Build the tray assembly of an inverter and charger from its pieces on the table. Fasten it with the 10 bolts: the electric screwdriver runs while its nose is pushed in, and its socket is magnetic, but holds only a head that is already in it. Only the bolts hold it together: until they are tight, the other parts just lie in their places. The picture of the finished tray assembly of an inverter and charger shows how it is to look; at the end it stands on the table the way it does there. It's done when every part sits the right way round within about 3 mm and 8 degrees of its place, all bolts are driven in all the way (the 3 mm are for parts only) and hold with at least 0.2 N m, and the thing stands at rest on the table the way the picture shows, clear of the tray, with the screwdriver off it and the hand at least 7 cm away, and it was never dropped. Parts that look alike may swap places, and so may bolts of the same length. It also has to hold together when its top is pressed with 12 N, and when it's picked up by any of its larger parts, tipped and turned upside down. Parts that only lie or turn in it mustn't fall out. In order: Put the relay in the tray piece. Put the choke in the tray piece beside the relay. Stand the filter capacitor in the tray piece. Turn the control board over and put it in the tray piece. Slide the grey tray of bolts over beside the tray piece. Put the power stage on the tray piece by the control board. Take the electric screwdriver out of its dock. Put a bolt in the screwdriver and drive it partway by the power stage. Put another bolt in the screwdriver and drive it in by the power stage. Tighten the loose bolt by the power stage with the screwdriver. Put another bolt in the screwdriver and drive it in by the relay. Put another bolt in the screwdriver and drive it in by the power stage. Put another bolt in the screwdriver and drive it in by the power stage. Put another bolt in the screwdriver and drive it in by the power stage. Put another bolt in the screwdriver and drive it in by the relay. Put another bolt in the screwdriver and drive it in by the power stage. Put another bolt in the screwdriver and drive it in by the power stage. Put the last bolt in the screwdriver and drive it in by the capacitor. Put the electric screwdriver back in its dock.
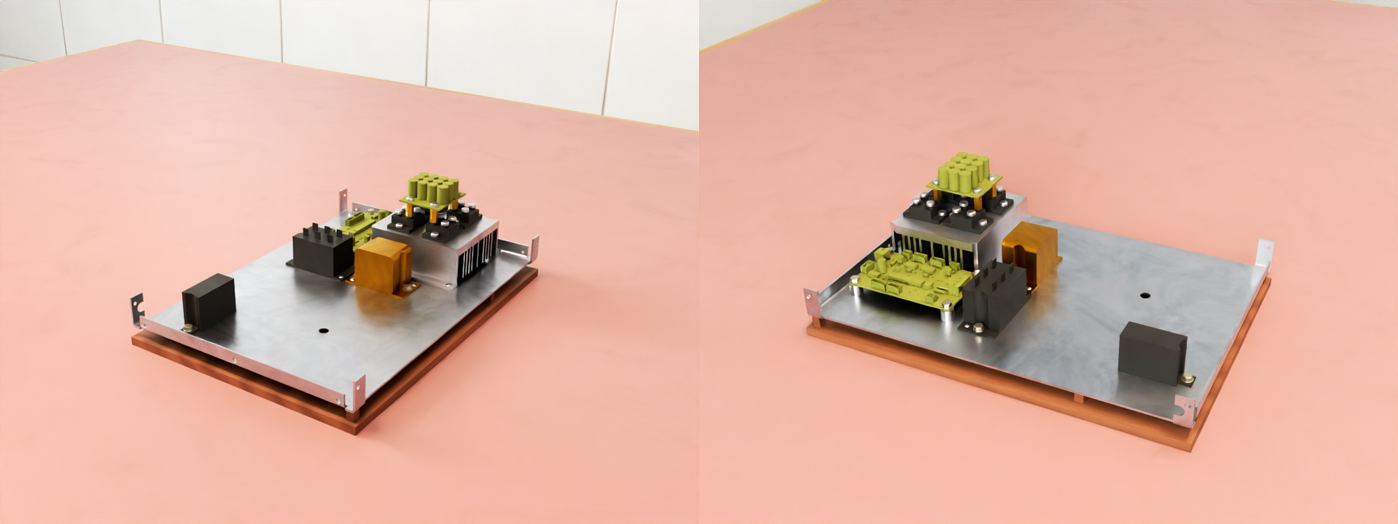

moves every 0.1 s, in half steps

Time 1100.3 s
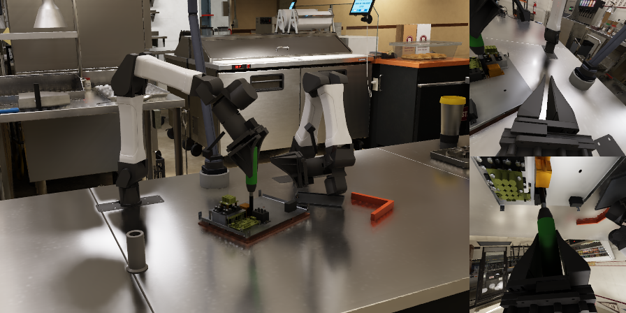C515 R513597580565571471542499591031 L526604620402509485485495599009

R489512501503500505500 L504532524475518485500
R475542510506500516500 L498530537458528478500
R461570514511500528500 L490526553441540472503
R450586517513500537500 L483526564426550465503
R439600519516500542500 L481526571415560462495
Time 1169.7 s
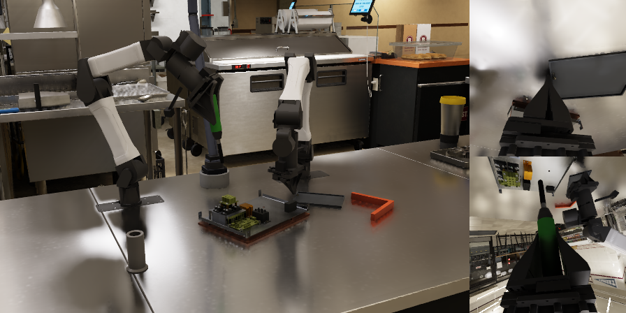C515 R488563601579558479528496596031 L543635629495600502581506441000

R469434523
R479448517
R486454515497492487500
hold
hold
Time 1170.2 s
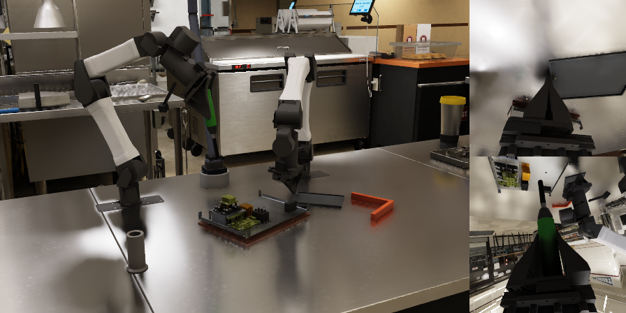C515 R485561603579558481526496596031 L543635629495600502581506441000

R494454509
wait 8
L506510493499504498500
L510504480495504496500
L514502473
L517502469493504496500
L519504468
L522504466
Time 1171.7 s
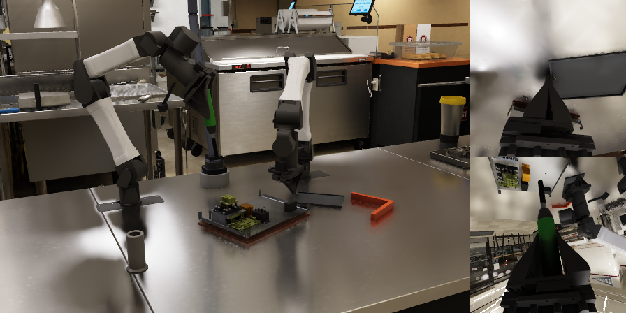C515 R485561603579558481526496596031 L543635629494600503581506442000

L526502472497502495500
L530498481500502492500
L530488488501502490500
L525474490497502489514
L517466490499500489507
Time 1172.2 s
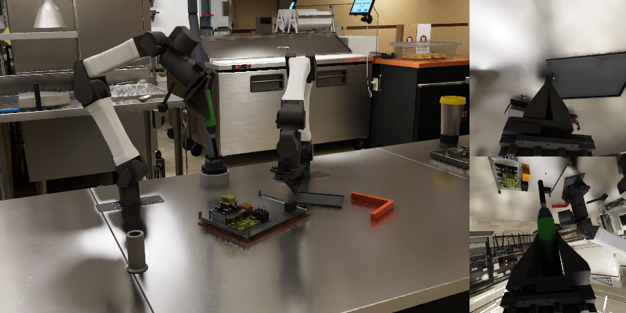C515 R485561603579558481526496596031 L545634629494600504582507443000

L505462489502502492509
L497458481
L495456474500502494506
L494464478
L497476487
